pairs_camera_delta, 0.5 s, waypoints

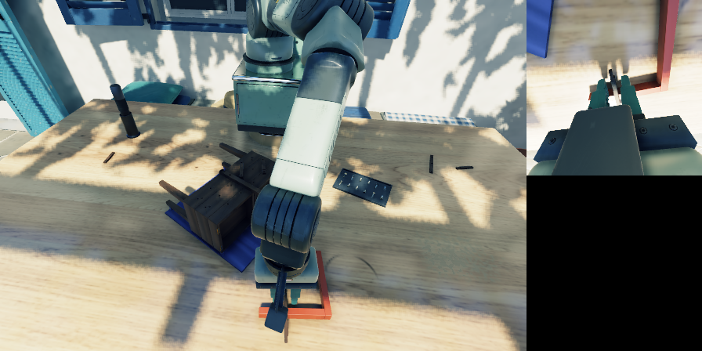R 40 220 462, 4 75 66, 100 -2 -4, 22. Camera 502, 1 -75 -66

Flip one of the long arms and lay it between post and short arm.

position x=+1 y=+0 z=+0 rotation rx=-0.1 ry=-2.0 rz=+2.0 grip=-22
